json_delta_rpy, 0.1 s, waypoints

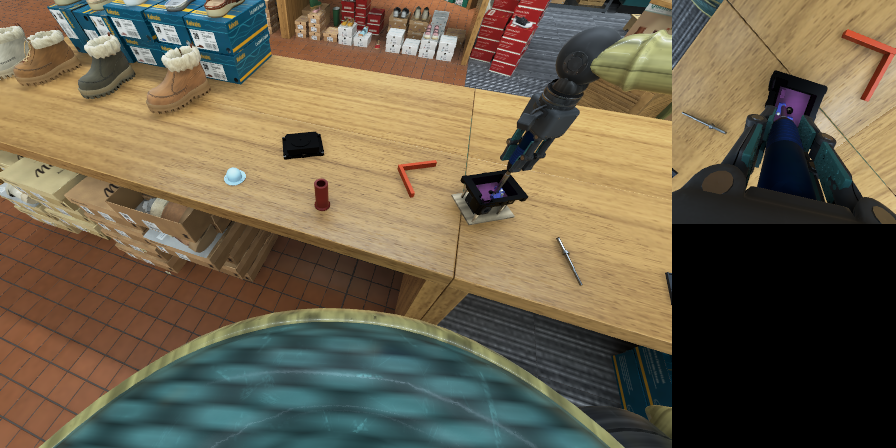R 673 -409 201, 1 -1 -100, 97 24 1, 32. Base. Camera 124 3 653, 59 3 -81, 6 -100 0

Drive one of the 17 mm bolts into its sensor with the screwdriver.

{"arm": {"position": {"x": -0.8, "y": -0.8, "z": -2.5}, "grip": 0.00}}
